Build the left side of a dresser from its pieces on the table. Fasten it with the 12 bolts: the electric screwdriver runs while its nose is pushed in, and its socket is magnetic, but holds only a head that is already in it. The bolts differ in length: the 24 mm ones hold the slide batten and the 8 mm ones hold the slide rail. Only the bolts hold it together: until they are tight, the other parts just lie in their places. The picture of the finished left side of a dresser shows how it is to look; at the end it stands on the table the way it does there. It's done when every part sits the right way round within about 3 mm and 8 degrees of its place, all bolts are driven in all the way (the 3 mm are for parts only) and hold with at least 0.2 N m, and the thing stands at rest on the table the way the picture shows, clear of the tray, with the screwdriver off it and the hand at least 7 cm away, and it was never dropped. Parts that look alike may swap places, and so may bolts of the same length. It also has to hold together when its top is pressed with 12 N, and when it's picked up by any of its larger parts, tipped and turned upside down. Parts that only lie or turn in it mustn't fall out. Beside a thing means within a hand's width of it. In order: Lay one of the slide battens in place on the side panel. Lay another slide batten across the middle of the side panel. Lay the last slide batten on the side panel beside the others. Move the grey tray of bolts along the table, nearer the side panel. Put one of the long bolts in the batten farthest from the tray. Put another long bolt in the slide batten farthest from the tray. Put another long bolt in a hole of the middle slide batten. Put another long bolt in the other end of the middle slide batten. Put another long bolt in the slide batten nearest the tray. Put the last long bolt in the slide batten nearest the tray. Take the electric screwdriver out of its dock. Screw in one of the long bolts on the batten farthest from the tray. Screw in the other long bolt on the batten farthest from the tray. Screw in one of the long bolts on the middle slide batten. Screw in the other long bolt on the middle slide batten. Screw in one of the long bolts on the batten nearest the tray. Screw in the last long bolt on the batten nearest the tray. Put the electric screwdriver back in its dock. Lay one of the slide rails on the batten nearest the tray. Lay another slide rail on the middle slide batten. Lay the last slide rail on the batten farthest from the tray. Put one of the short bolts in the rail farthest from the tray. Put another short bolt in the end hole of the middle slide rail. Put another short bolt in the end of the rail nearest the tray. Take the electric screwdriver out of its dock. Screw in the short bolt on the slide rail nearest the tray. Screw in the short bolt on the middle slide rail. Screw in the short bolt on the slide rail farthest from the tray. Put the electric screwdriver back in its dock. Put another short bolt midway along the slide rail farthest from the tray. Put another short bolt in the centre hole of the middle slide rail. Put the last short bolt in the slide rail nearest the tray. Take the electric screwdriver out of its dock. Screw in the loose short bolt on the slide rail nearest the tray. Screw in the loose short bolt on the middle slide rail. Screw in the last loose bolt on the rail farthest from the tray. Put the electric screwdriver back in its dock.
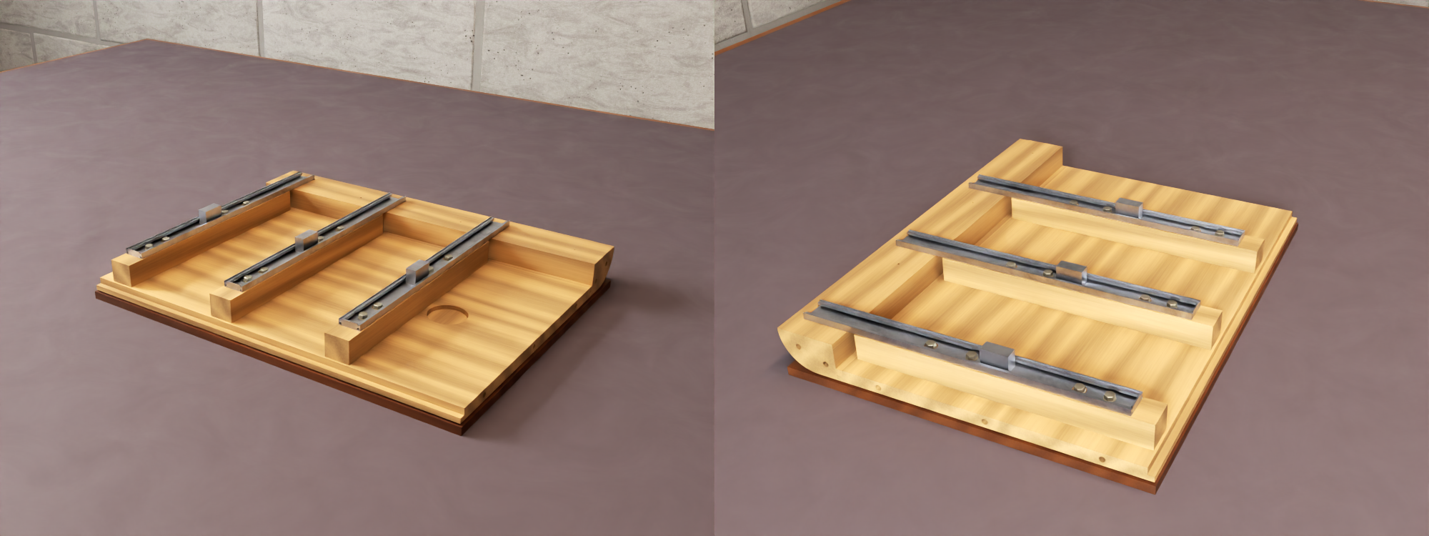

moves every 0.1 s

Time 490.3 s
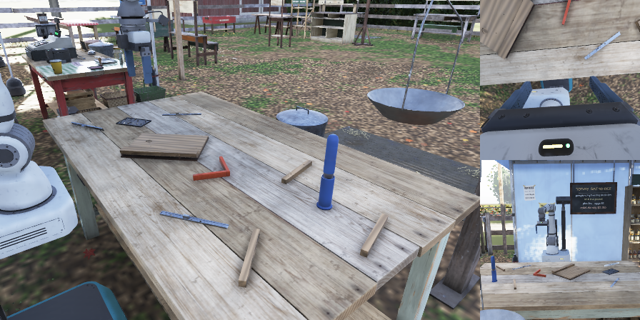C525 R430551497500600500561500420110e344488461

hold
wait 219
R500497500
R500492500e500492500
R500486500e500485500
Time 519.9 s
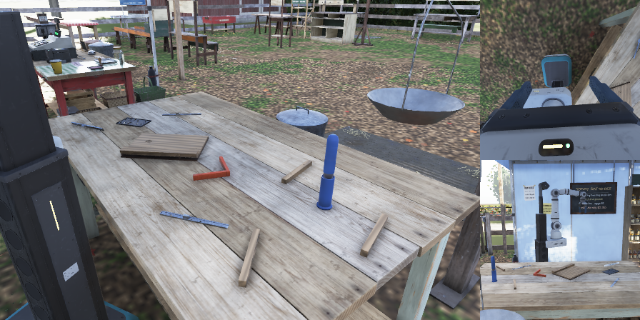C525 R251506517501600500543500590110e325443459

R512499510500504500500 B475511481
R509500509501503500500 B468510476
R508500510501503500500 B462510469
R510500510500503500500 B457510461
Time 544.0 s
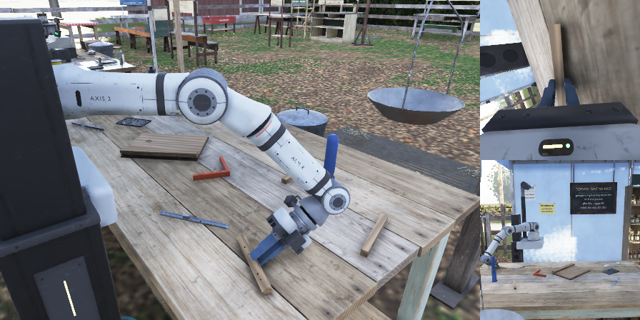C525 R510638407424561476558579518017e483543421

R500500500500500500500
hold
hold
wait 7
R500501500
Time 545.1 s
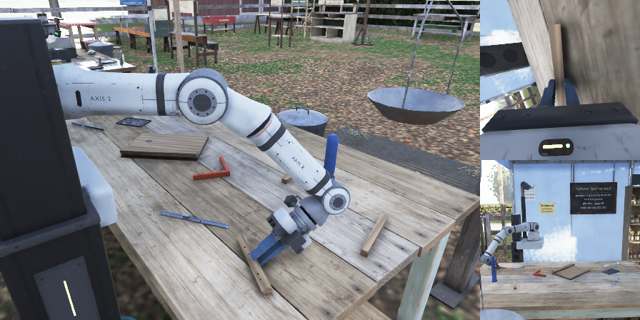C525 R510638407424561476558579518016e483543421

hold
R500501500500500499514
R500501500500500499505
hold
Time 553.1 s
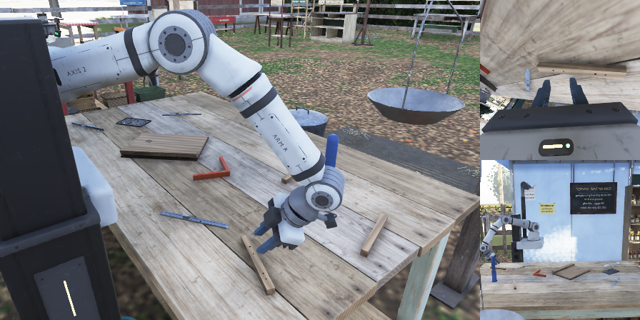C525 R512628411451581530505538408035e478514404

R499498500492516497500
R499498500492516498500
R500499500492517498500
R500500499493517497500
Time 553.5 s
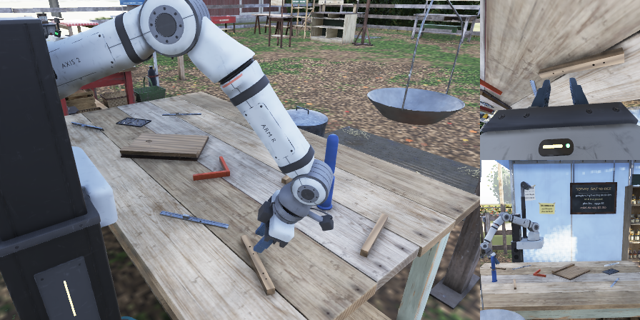C525 R512628411461587531483526405035e475506404

R499499499493516497500
R499499499492516498500
R500498499492516498500
R499499499493516497500
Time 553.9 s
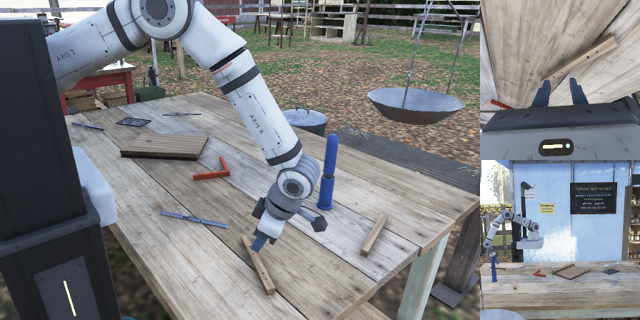C525 R512628411472592529461516409035e472500404

R499499499493516497500
R499499499492516498500
R500499499492516498500
R500499499492517497500
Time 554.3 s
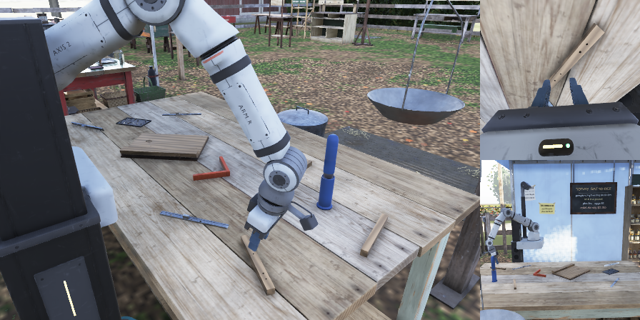C525 R512627410482596524440509420035e470495405

R500499498492517497500
R499499498492516498500
R499499499493516498500
R499499498493516497500
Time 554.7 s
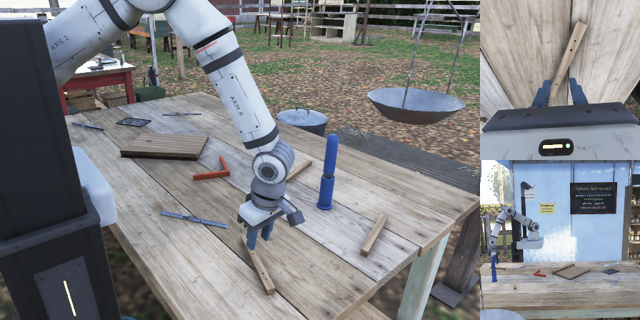C525 R512627409490598517424503435035e468491408

R498500497492516497500
R498499498492516498500
R499499498492516498500
R499499498493514498500
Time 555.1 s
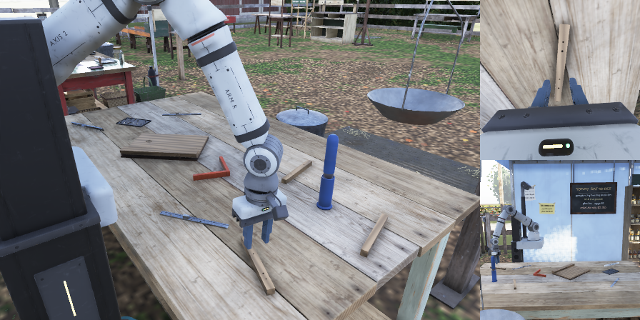C525 R511627408497600505410500457035e466488410

R499500498495511499500
R499500499497507499500
R500500499498504499500
hold
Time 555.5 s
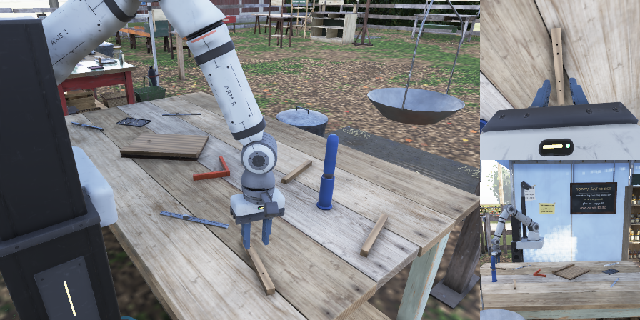C525 R511627408499600500405499469035e466487412

hold
hold
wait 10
R499501500
R500504501
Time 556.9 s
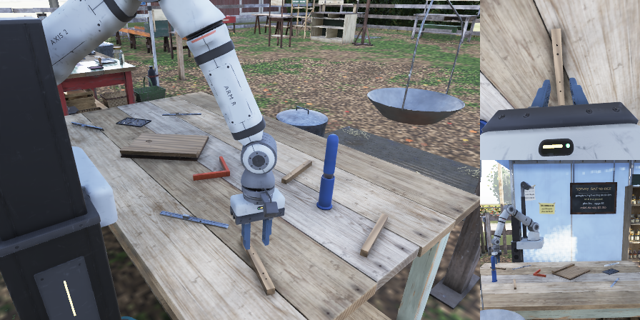C525 R511627407499600500405499469035e466487412

R500509501500501500500
R500516501
R500520500500501500500
R501521500
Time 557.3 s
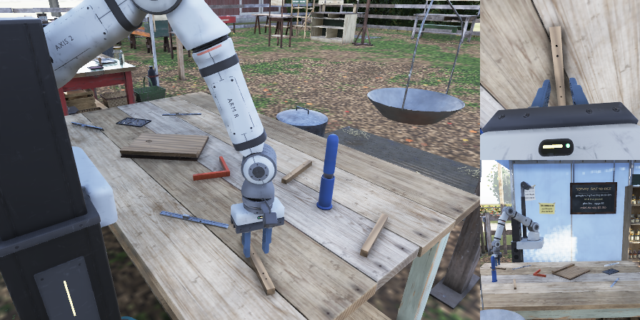C525 R511634408499600500405499470035e469492412

R500519500500501500500
R500515501
R500511500
R500507500
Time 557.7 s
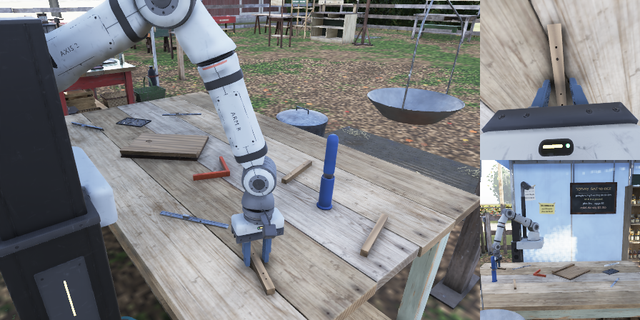C525 R511641408499600500404499471035e472497412

R500504500
hold
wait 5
R500500500500500500464
hold
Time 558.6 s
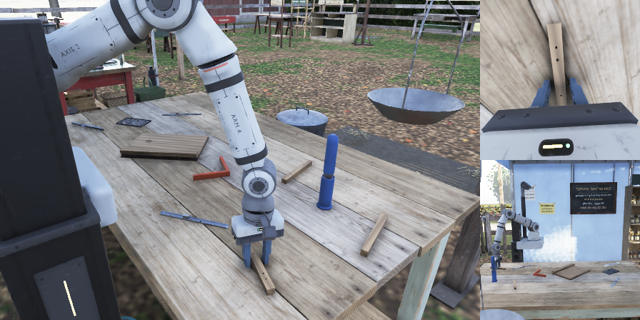C525 R511641408499600500404499471035e472498412

hold
hold
hold
hold
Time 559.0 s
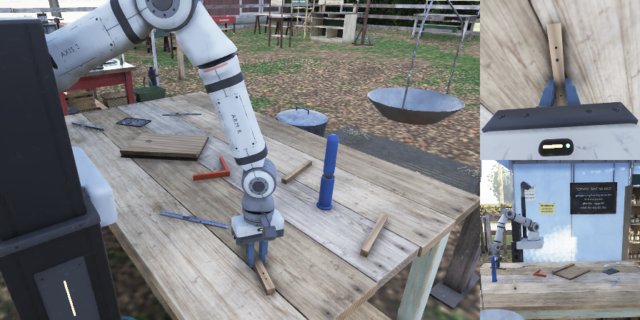C525 R511641408499600500404499471017e472498412

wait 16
R500498500
R500495500
R499490501
R498486503500499500500
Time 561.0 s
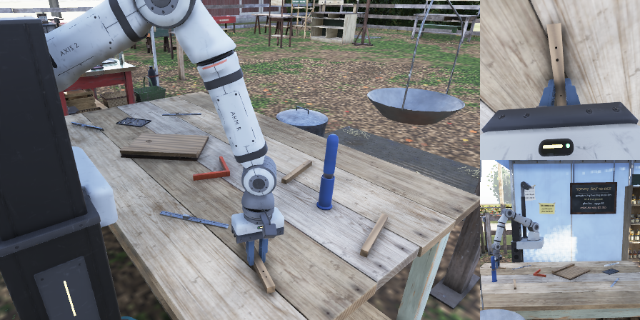C525 R511639408499600500404499471017e471496412

R495484509500496500500
R491484516500493500500
R485486526500489500500
R482487535500485500500
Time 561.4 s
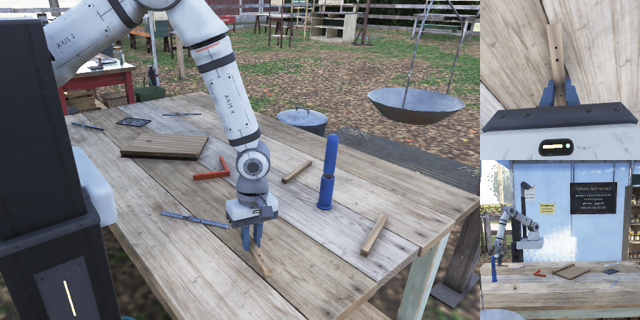C525 R507633415499600500408499461017e468490417

R479488540500483501500
R477489542500482501500
R476490542500482500500
R476490542500482500500
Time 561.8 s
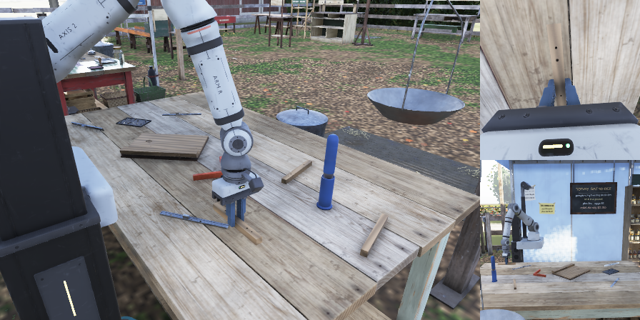C525 R499628430499600499419499441017e463483429

R476491543500482500500
R476491543500482501500
R476492543500482501500
R477492542501482500500
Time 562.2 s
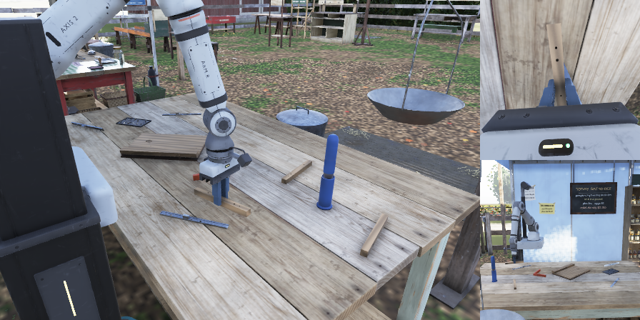C525 R487624451499600498441498419017e456478442

R477493542501481500500
R477493543501482500500
R476494544500482501500
R475496544500482501500
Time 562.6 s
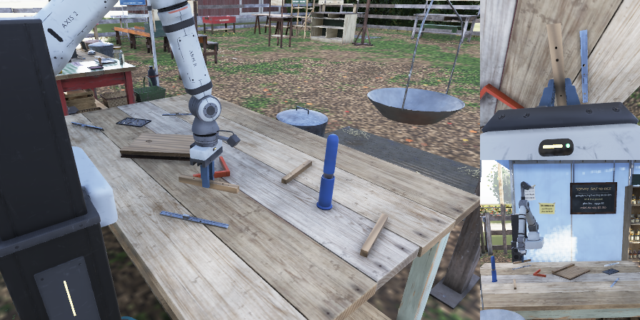C525 R477621470500600499466498406017e448476455

R476496543500482500500
R477496543501482500500
R477496543501482500500
R478495543500482501500
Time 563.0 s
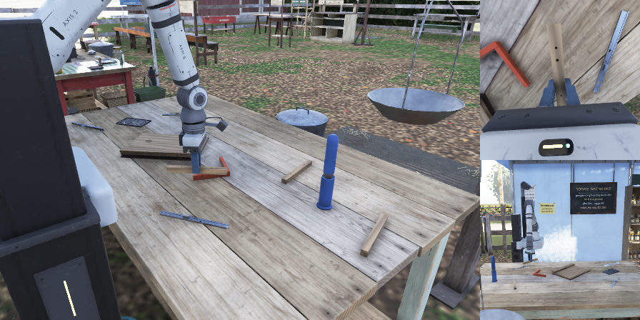C525 R467620489500600499492499400017e439475467

R478495543500482501500
R477496543500482501500
R477498543501482500500
R477499542501482500500
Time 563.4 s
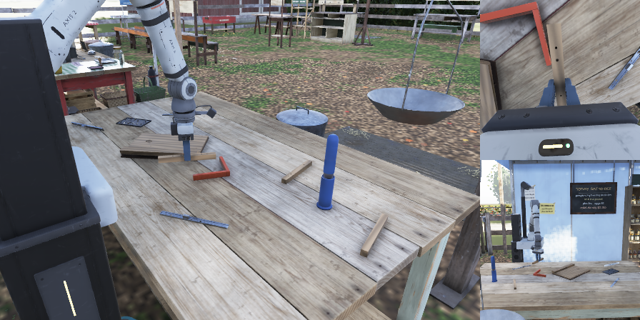C525 R457618507500600498520498402017e431476477

R477500542500482500500
R478501543500481500500
R477501544501481501500
R476502544501482501500
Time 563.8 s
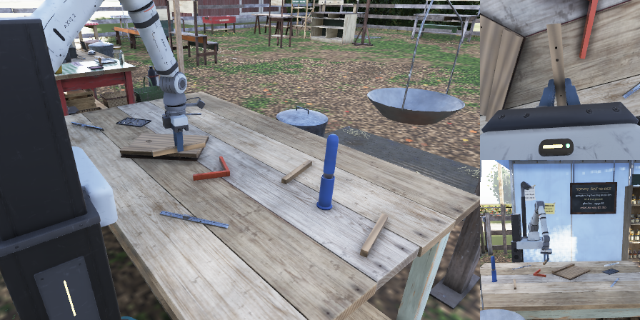C525 R447618526500600498546499411017e423479486

R477502542500482500500
R477503541500482500500
R477504541501482500500
R477504542501482500500
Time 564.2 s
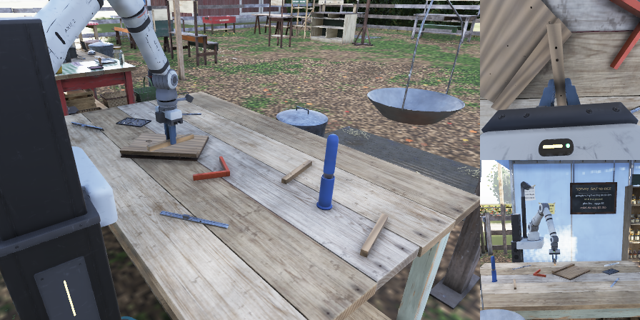C525 R437620544501600498568499427017e415485495

R477505543500482500500
R477507543500482500500
R476508543501482500500
R476507543501482501500
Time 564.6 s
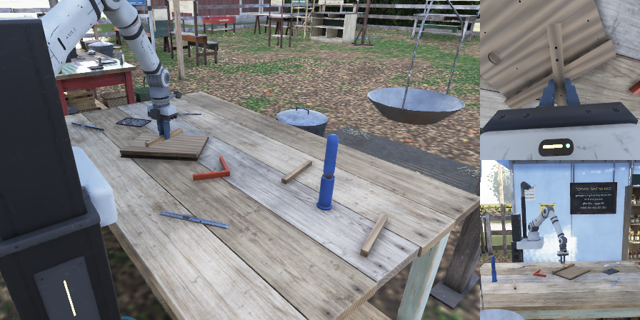C525 R427623563501600499586498448017e408495504

R476507543500482501500
R476508544500482500500
R477509541501483500500
R478509536501484500500
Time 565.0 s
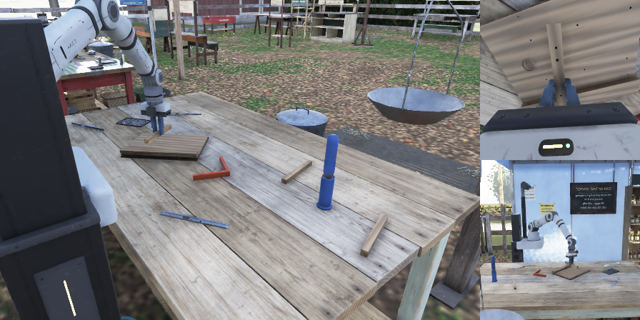C525 R417626580501600498595499470017e402508512

R483509528501487500500
R489510521501491500500
R495508511501495500500
R498506504
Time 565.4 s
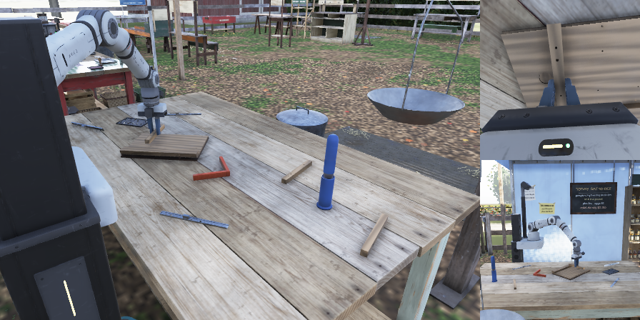C525 R411630591501600499599499487017e398518516

hold
R500500500500500500500
hold
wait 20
R500500500
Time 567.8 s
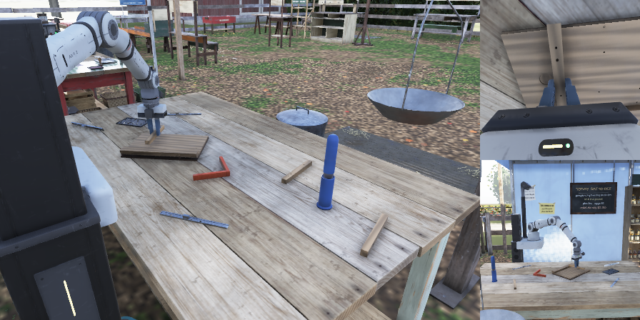C525 R411631591501600499599499488017e398519516

R498503500
R497506500
R497509500500499500500
R498511499
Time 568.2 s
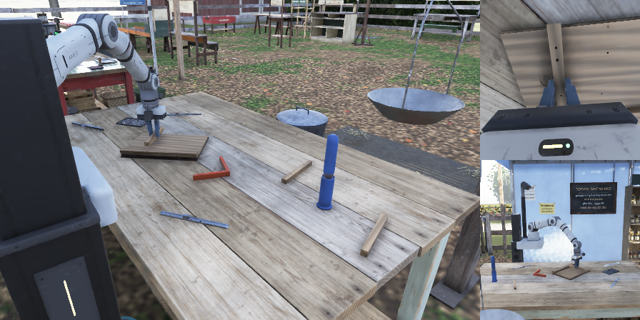C525 R410633591501600499599499488017e398520517

R499510498
R499507498
R500505498
R500504499
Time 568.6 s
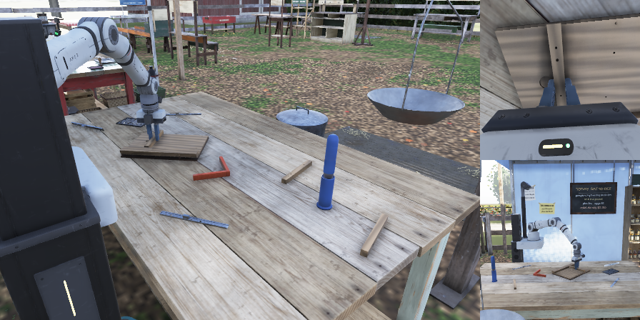C525 R409637590501600499599499489017e398522517

R500503500
R500502500
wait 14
R500502500500500500514
hold
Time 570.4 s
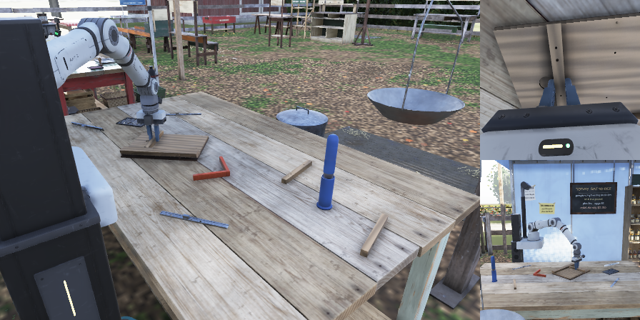C525 R409637590501600499599499488017e398523517

hold
hold
hold
hold
hold
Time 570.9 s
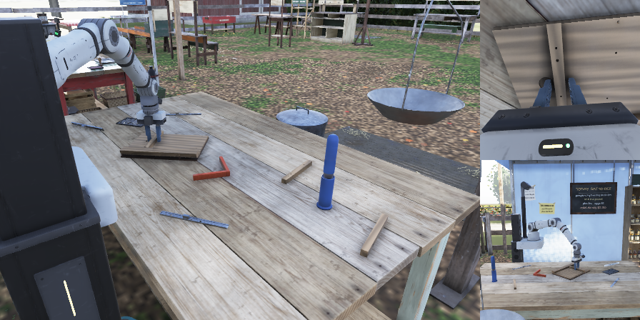C525 R409638590501600499599499488031e398523517

hold
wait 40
R500498500
R500496500
R500492500
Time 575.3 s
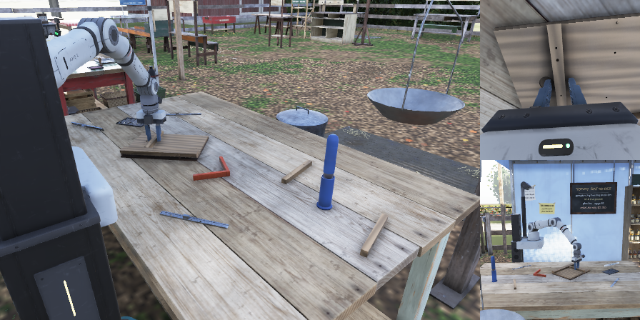C525 R409637590501600499599499488031e398523517

R500489500
R500483500
R500479500500500500504
R500478500
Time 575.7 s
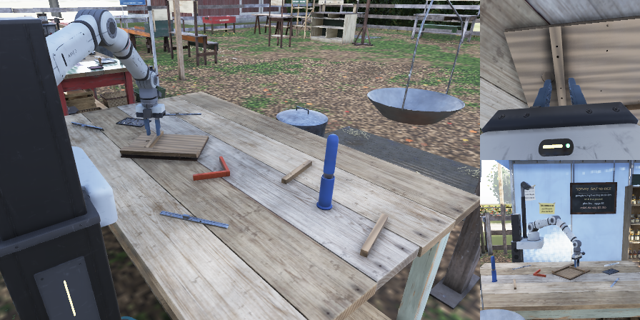C525 R409629590501600500599499488031e398518516

R500480499
R500484500
R501488500
R501494500
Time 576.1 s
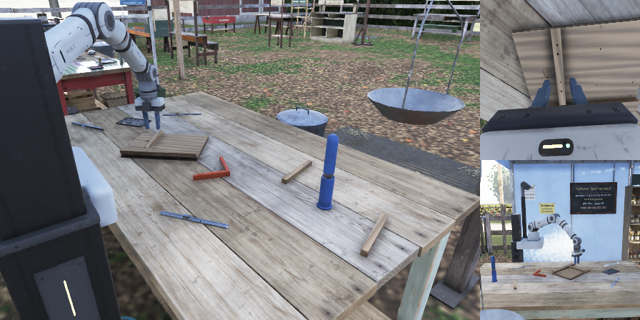C525 R409624590501600500599499488035e397513514

R500498500
hold
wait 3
B494500500
B481500500
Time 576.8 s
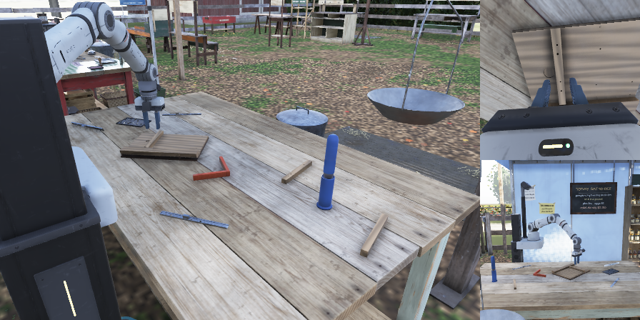C525 R410623590501600499599499488035e398512514

B469500500
B464500500
B465500500
B473500500
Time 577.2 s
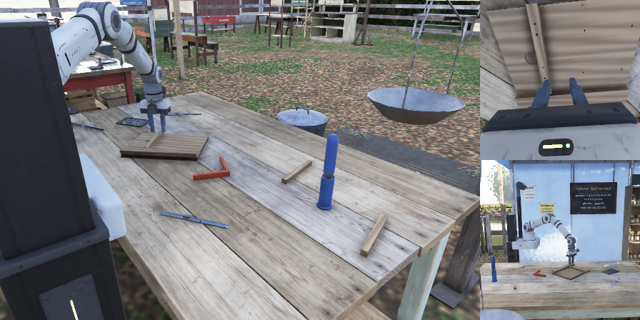C525 R418623578501600500599499488035e406512502

B486500500
hold
hold
hold
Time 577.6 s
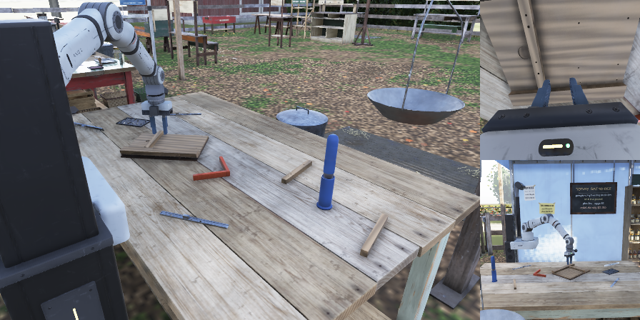C525 R420623576501600499599499488035e408512499

hold
hold
hold
hold
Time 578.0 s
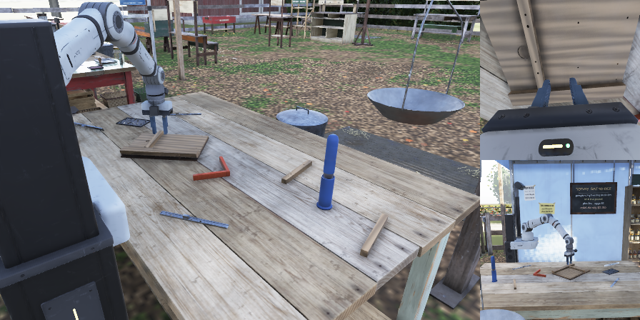C525 R420623575501600499599499488035e408512499

hold
hold
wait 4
R502499497
R505498493
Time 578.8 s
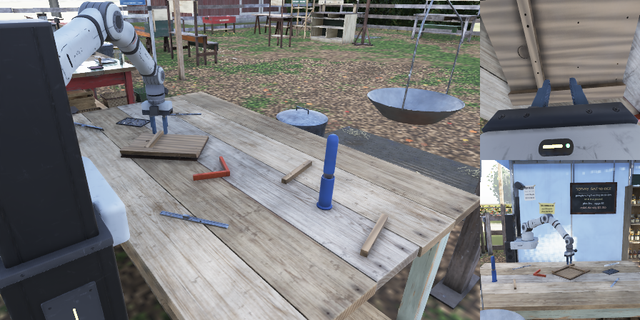C525 R421623575501600499599499488035e409512499

R511497485501501501500
R517496475501502501500
R523494466501503501500
R527492460501503502500
